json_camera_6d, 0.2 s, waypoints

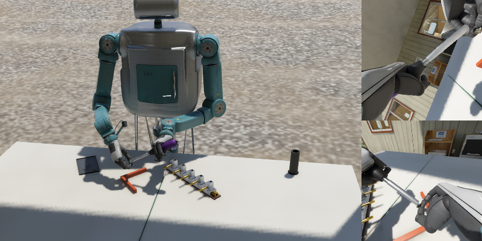R -218 203 1915, 65 64 40, -10 60 -80, 0, tips 18 41 106, 19 54 108, 6 45 62. L -76 179 1822, 20 88 -42, 41 31 86, 0, tips 35 -64 103, 20 -37 68, 5 -37 67. Base. Camera 1841, -2 -90 -43
{"right": {"position": [-0.218, 0.203, 1.915], "rotation": [0.751, -0.481, -0.452, -0.098, 0.596, -0.797], "gripper": 0.000, "thumb": [0.018, 0.041, 0.106], "index": [0.019, 0.054, 0.108], "middle": [0.006, 0.045, 0.062]}, "left": {"position": [-0.076, 0.179, 1.822], "rotation": [-0.888, 0.347, 0.301, 0.412, 0.312, 0.856], "gripper": 0.000, "thumb": [0.035, -0.064, 0.103], "index": [0.020, -0.037, 0.068], "middle": [0.005, -0.037, 0.067]}, "base": [0.000, 0.000, 0.000]}

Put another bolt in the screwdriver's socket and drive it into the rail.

{"right": {"position": [-0.223, 0.193, 1.914], "rotation": [0.751, -0.482, -0.451, -0.098, 0.595, -0.798], "gripper": 0.000, "thumb": [0.020, 0.054, 0.098], "index": [0.023, 0.038, 0.095], "middle": [0.006, 0.045, 0.062]}, "left": {"position": [-0.076, 0.179, 1.823], "rotation": [-0.889, 0.345, 0.302, 0.411, 0.309, 0.858], "gripper": 0.000, "thumb": [0.034, -0.066, 0.102], "index": [0.021, -0.045, 0.058], "middle": [0.006, -0.047, 0.057]}, "base": [0.000, 0.000, 0.000]}
